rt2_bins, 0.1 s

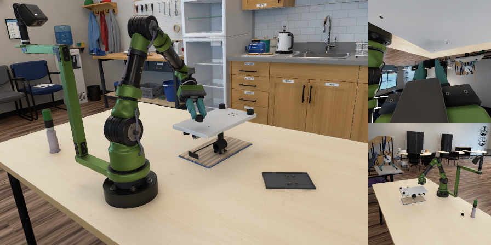R 290 -56 954, -44 -66 -61, 88 -47 -12, 27. Camera -481 -666 1258, 71 63 -32, 65 -76 -6

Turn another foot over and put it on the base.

0 127 121 123 119 125 128 192
